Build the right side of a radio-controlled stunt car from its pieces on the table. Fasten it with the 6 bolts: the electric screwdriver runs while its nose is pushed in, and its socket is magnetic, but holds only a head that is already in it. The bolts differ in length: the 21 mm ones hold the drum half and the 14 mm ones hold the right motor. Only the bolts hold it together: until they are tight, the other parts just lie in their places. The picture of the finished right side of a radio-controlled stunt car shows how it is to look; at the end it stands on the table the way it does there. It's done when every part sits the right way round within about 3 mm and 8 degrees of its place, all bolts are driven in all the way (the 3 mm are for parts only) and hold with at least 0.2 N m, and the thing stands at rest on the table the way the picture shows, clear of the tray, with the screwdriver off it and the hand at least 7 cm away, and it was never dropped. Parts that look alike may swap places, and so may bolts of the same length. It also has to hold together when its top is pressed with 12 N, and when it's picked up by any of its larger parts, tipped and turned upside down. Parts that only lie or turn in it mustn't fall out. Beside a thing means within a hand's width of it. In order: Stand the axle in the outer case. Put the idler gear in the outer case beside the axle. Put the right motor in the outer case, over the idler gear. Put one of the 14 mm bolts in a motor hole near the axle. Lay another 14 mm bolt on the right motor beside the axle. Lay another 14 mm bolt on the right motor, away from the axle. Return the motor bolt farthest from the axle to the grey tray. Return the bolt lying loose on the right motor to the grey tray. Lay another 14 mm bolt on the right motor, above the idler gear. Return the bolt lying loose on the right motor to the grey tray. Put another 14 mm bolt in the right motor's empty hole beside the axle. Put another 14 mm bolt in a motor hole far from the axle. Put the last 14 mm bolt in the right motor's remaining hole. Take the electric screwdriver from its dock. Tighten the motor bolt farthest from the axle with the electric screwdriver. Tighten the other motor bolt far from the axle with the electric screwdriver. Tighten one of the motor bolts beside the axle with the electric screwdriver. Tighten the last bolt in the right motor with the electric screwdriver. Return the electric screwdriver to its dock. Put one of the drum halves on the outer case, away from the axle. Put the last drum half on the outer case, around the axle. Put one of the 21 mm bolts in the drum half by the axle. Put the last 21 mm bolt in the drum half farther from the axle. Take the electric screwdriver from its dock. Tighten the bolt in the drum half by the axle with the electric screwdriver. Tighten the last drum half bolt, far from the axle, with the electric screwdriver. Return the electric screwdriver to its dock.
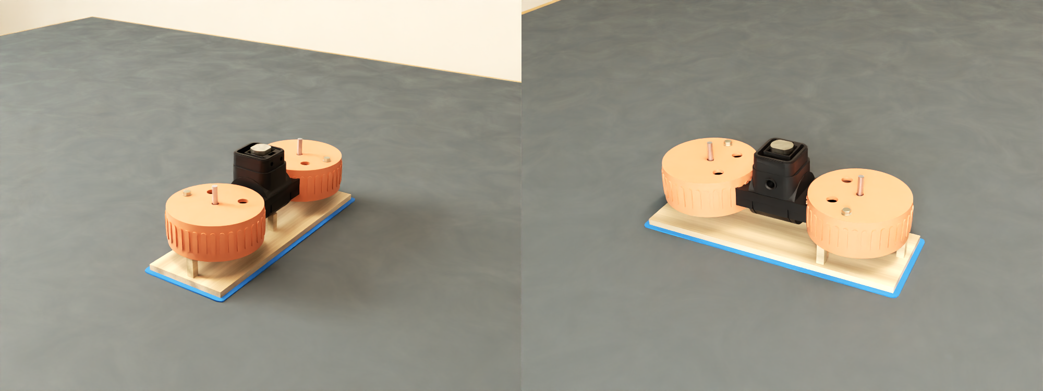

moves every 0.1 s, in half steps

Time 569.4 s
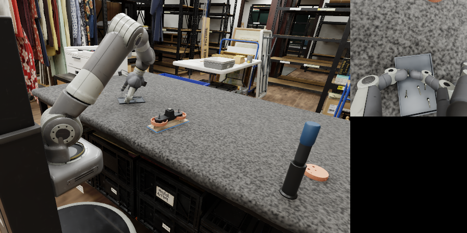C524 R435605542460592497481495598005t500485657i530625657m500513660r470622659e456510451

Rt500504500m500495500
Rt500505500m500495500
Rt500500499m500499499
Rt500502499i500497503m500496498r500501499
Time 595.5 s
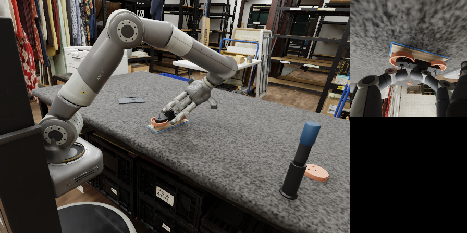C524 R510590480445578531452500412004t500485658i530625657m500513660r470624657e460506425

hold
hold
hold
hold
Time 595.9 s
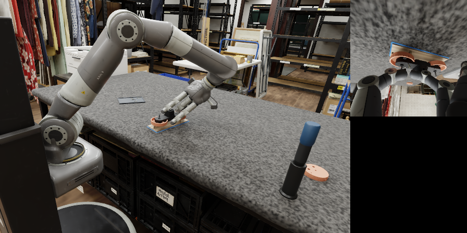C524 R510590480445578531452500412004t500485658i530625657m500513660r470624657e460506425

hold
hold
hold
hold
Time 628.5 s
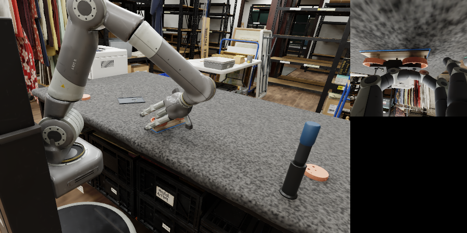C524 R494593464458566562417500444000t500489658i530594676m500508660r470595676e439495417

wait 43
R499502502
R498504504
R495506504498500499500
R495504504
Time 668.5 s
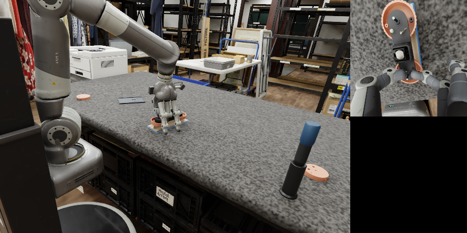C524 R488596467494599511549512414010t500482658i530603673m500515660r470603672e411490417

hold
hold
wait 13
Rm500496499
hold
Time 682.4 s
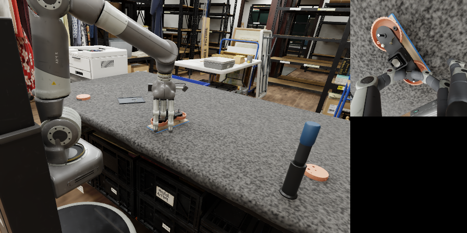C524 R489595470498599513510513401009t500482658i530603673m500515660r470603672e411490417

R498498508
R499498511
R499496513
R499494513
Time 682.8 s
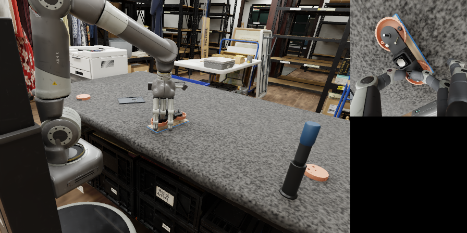C524 R489594473498599513510513401009t500482658i530603673m500515660r470603672e411490417

R499492513
R499490513
R498490512
R498486512
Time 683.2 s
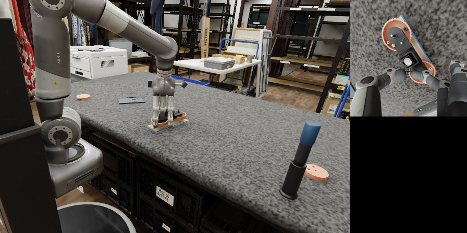C524 R489592476498599512510513401009t500482658i530603673m500515660r470603672e411490418

R498480512
R499474511
R499472511
R499468511
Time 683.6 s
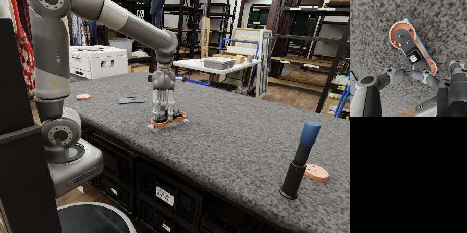C524 R488586478498599513510513401009t500482658i530603673m500515660r470603672e411490417

R500468509
R500470509
R499478506
R500484504
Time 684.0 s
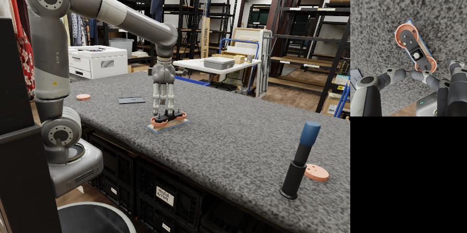C524 R488580480499599513510513401009t500482658i530603673m500515660r470603672e410490417

hold
R500498500
hold
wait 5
R498500504
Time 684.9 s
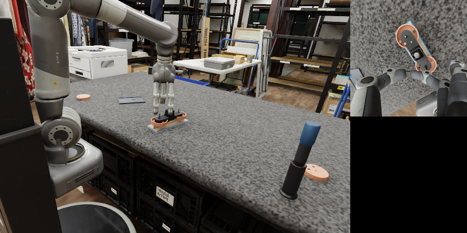C524 R488580480498599513510513401009t500482658i530603673m500515660r470603672e410490417

R492498510498500499500
R484498516
R479496522498500499500
R472496530496500500500
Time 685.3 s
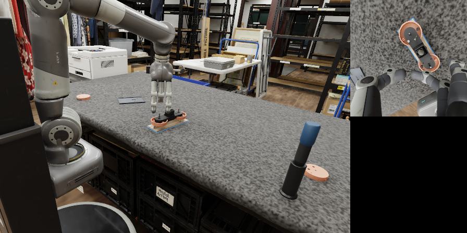C524 R485579483499599511510511401009t500482658i530603673m500515660r470603672e409490417

R464496540496500500500
R460498544496500500500
R456498547496500500500
R458500548494500499500
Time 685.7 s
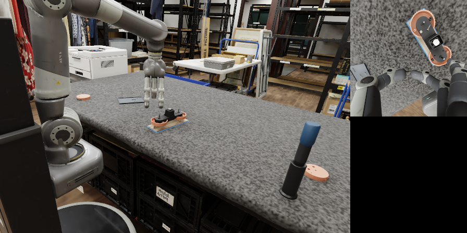C524 R477579493499600508510508401009t500482658i530603673m500515660r470603672e409490418

R458502548494500499500
R458504548496500500500
R457506549496500500500
R457508549496500500500
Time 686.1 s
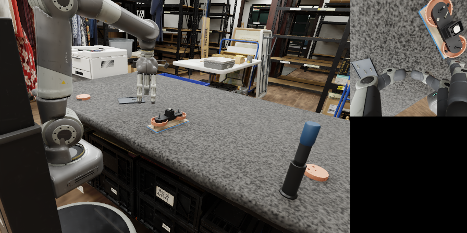C524 R467579503500600503510503401009t500482658i530603673m500515660r470603672e412490422

R457512549496500500500
R457510549496500500500
R457512549496500500500
R457512549496498500500
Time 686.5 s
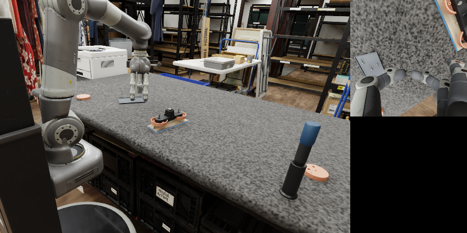C524 R458582514500600499510499400009t500482658i530603673m500515660r470603672e417491428

R456512547496500500500e528514532
R458512548496500500500
R461512547496500500500
R459516546496500500500
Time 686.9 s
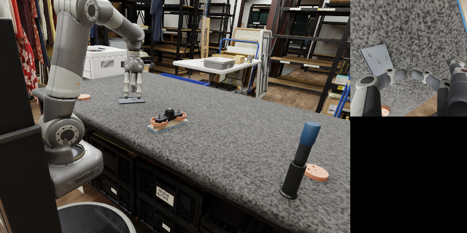C524 R448585525501600494510494401009t500482658i530603673m500515660r470603672e423494435

R460520544496500500500
R459522546496500500500
R461526547496500500500
R462530545496500500500
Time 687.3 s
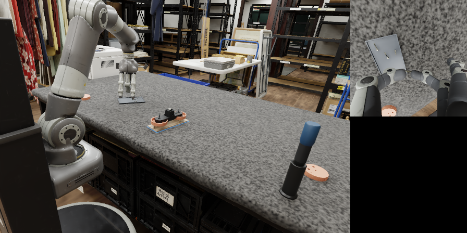C524 R439590535501599490510490401009t500482658i530603673m500515660r470603672e428498446

R464530540
R470530534498500499500
R478528527
R482524520499500502500
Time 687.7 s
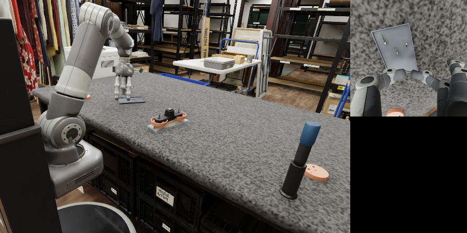C524 R432596542501599487509487401009t500482658i530603673m500515660r470603672e430503456

R487518511499498502500
R494514506
R499508502
hold
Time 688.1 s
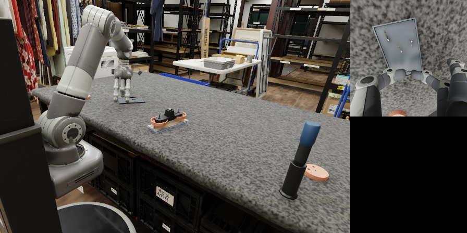C524 R431600544501599487510487401009t500482658i530603673m500515660r470603672e430504458

hold
R500500500
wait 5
R500500500498500499500
hold
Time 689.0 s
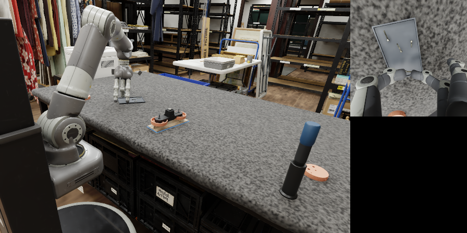C524 R431600544501599486510486401009t500482658i530603673m500515660r470603672e430504458

hold
hold
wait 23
R500504500
R500510500
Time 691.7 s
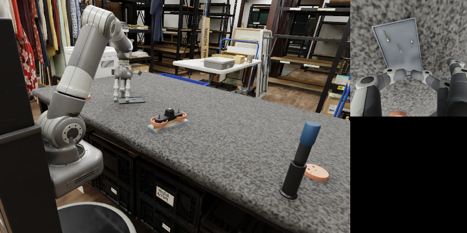C524 R431600544501599486510486402009t500482658i530603673m500515660r470603672e430505459

R503518499
R503522499
R503518499500502500500
R501512498
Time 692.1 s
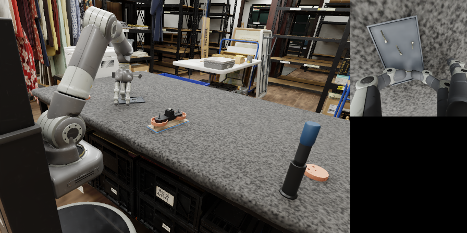C524 R431604544501599486509486401009t500482658i530603673m500515660r470603672e431505460

R500508500
hold
Rt500502499
hold
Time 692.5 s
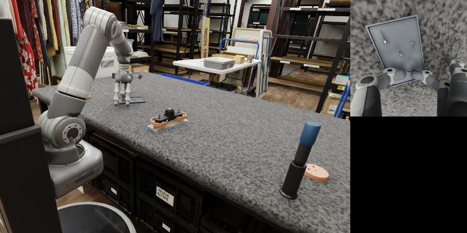C524 R431605544501599486509486401009t500482658i530603673m500515660r470603672e431506460

hold
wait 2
Rt500504498i500501499m500493496r500501500
Rt500507497i500499500m500489494r500499501
Rt500504498m500493496
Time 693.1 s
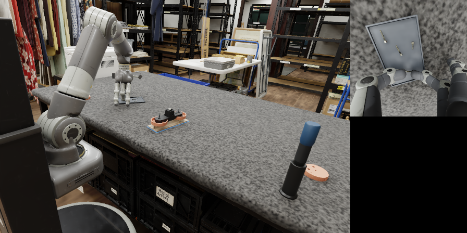C524 R431605544501599486509486401009t500482658i530603672m500515660r470603672e431505460

Rt500501500i500500501m500499500r500499500
Rt500499500i500501500m500501500
Rt500497500m500503500
Rt500496500m500504500
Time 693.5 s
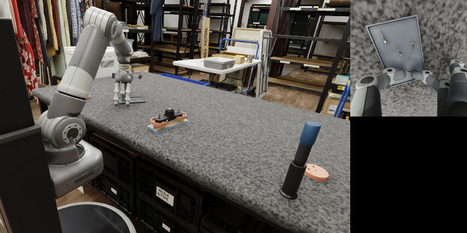C524 R431605544501599486509486401011t500481658i530603673m500516660r470602672e431505460

Rt500497500i500507496r500508496
Ri500513491r500513492
Rr500512493
Ri500507495r500507495
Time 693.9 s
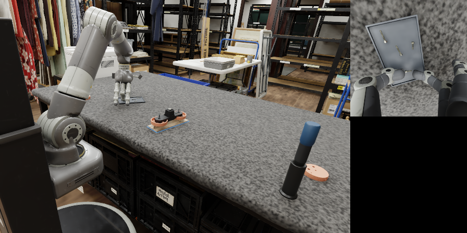C524 R431605544501599486509486401016t500479658i530613666m500519660r470614666e431505460

hold
Rr500502498
Rt500499500r500503498
Rr500505496
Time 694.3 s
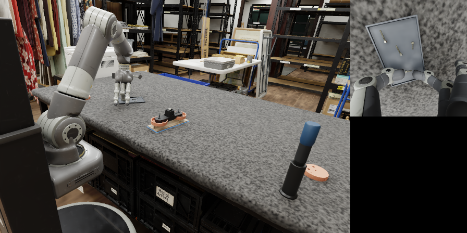C524 R431605544501599486509486401016t500479658i530616664m500519660r470613666e431505460

Rr500503497
R500498500r500504497
R500496500r500503498
R500488500i500501499r500506495
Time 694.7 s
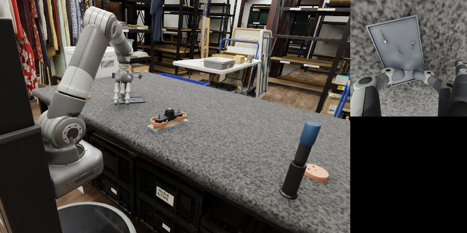C524 R431605544501599486509486401017t500479658i530616664m500519660r470616665e431505460

R500482500i500505496r500505496
R500478500i500507495r500506495
R500478500i500506495r500505495
R500482500i500504497r500504497
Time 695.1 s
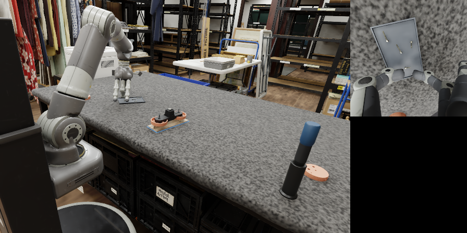C524 R431600544501599486509486401017t500479658i530622659m500519660r470622660e430504459

R500488500r500503497
hold
hold
hold
hold
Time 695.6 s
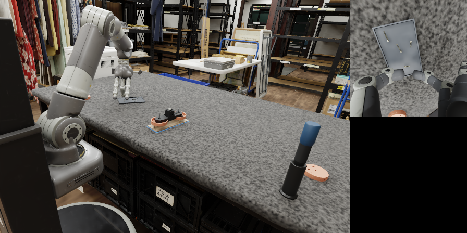C524 R431599544501599486509486401017t500479658i530624657m500519660r470625657e430504458

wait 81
R503496499
R503492499500498500500
R507486495502496501500e506496489
R514476487503494499500
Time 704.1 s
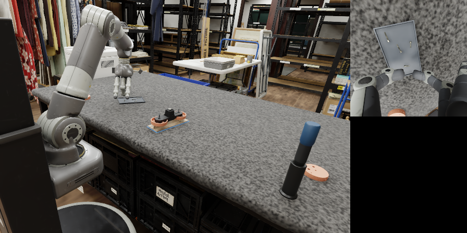C524 R432597544501599486511486402017t500478658i530624657m500519660r470625657e430504457

R525466479503490499500
R534458471502484501500
R546454461504482502500
R554450452506478501500
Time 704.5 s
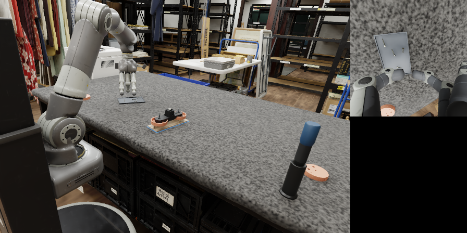C524 R440588537502599489521489403017t500478658i530624657m500519660r470625657e429499448

R561452447506474501500
R566458443504472502500
R570466443504470502500
R571474441505470503500
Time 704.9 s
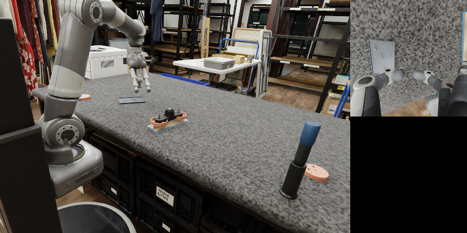C524 R454579525503600495542494410017t500478658i530624657m500519660r470625657e424494435

R574480440505470503500
R577486439504468505500
R575488438504466505500
R575490438504468505500
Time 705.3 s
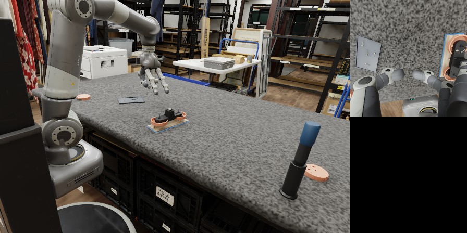C524 R470576512500600500563500423017t500478658i530624657m500519660r470625657e421492428

R572492439504468505500
R574498440504468505500
R573506442504468505500
R571516441503470506500
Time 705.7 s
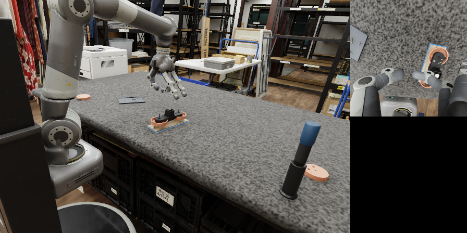C524 R487575499495600504580506441017t500478658i530624657m500519660r470625657e423492425

R570524443503472506500
R567532445503472504500
R558536452503476504500e542510494
R545538463503480504500
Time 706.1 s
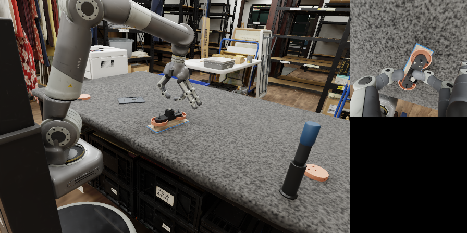C524 R501582487490599505591511459017t500478658i530624657m500519660r470625657e431494424

R536534472501486503500
R521528482499490502500
R512522486
R506514494
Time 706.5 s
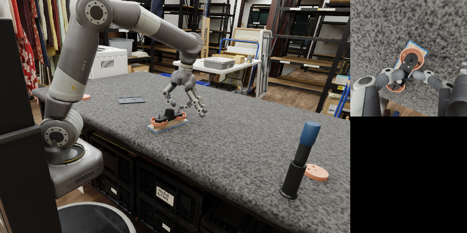C524 R507588482488599504593513467017t500478658i530624657m500519660r470625657e437496424

R500508500
hold
hold
hold
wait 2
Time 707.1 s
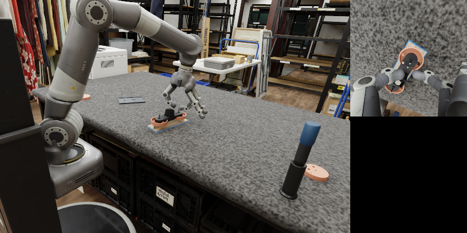C524 R507589482488599504593513467017t500478658i530624657m500519660r470625657e437496424

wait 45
R501502498
R501506498
R500512500500498500500
R500516500
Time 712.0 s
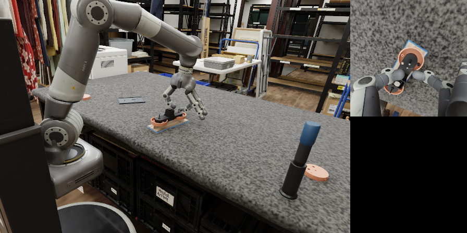C524 R507591482488599504594513467017t500478658i530624657m500519660r470625657e437496424

R502516501
R502514501
R500512500
R500510500
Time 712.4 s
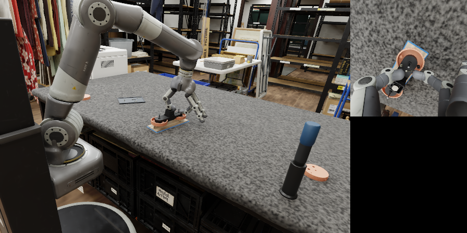C524 R507594482488599504594513467017t500478658i530624657m500519660r470625657e438496425

R500508500
R500506500
hold
R500502500
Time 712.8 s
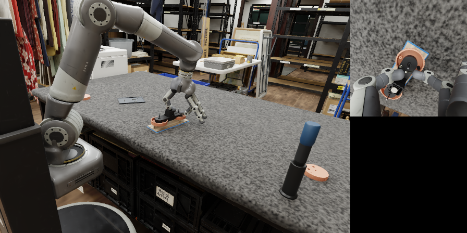C524 R507595482488599504594513467017t500478658i530624657m500519660r470625657e439497425

hold
hold
hold
hold
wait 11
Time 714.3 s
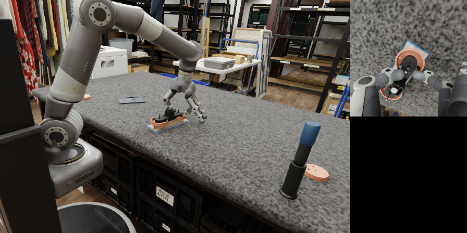C524 R507596482488599504594513467017t500478658i530624657m500519660r470625657e439497425

hold
hold
hold
hold
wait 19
